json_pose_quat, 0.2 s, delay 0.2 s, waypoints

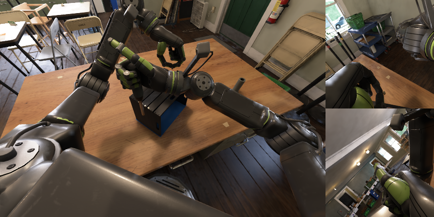R 247 212 430, -83 55 9, 56 81 16, 0, tips 64 95 80, 22 34 62, 5 32 58, -11 29 54, -28 42 70. L 464 123 336, -24 -22 -94, -29 95 -15, 0, tips 18 -39 106, 19 -51 108, 6 -44 68, -10 -42 60, -21 -40 55. Base. Camera 93 27 608, 56 20 -81, 35 -94 0
{"right": {"position": [0.247, 0.212, 0.430], "rotation": [0.688, -0.142, -0.658, -0.271], "gripper": 0.000, "thumb": [0.064, 0.095, 0.080], "index": [0.022, 0.034, 0.062], "middle": [0.005, 0.032, 0.058], "ring": [-0.011, 0.029, 0.054], "little": [-0.028, 0.042, 0.070]}, "left": {"position": [0.464, 0.123, 0.336], "rotation": [0.136, 0.133, -0.977, 0.095], "gripper": 0.000, "thumb": [0.018, -0.039, 0.106], "index": [0.019, -0.051, 0.108], "middle": [0.006, -0.044, 0.068], "ring": [-0.010, -0.042, 0.060], "little": [-0.021, -0.040, 0.055]}, "base": [0.000, 0.000, 0.000]}

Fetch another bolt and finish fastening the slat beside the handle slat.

{"right": {"rotation": [0.687, -0.145, -0.658, -0.272], "index": [0.022, 0.036, 0.063], "middle": [0.005, 0.035, 0.056], "ring": [-0.012, 0.032, 0.050], "little": [-0.028, 0.042, 0.069]}, "left": {"position": [0.430, 0.139, 0.291], "rotation": [0.147, -0.040, -0.988, 0.014], "thumb": [0.018, -0.041, 0.105], "index": [0.020, -0.049, 0.106]}}
